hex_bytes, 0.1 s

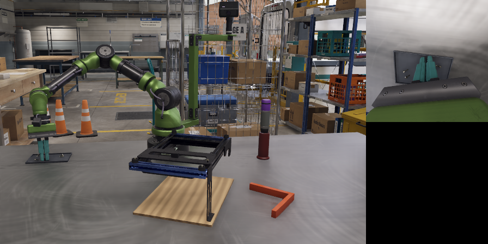R -508 413 1223, 8 98 -17, -91 0 -42, 6. Camera 431, 0 22 97, 100 0 0

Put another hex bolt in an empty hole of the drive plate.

81A8067B78077FF7E5FFF
